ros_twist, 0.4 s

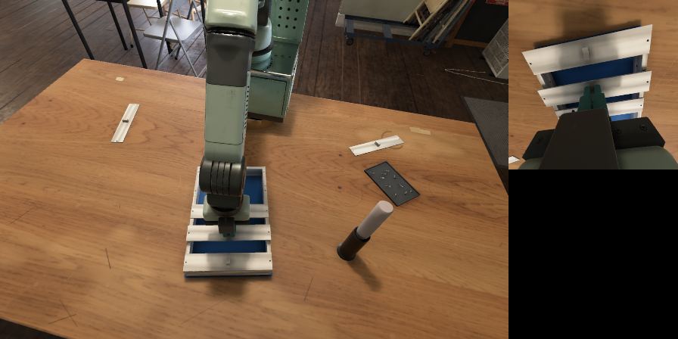R 526 55 68, 1 0 -100, 25 -97 0, 7. Camera 777 154 651, -61 -11 -79, -22 97 4

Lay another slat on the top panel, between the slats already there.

twist: {linear: {x: 0.000, y: 0.000, z: -0.020}, angular: {x: 0.00, y: 0.00, z: 0.00}}
gripper: {position: 0.000}
